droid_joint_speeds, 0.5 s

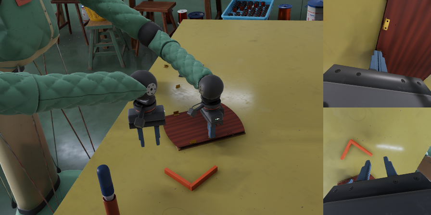R joints 82 56 -107 112 -104 70 -51, 681 -300 932, 1 0 -100, -94 -35 0, 38. L joints 50 12 -65 71 48 -88 82, 836 -52 796, 0 0 -100, -53 85 0, 0. Torso joints 834. Camera 1040 -1172 1655, -28 80 -54, 96 28 -9

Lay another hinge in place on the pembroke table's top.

[0.00, 0.00, 0.00, 0.00, 0.00, 0.00, 0.00, 0.66, 0.00, 0.00, 0.00, 0.00, 0.00, 0.00, 0.00, 1.00, 0.000]
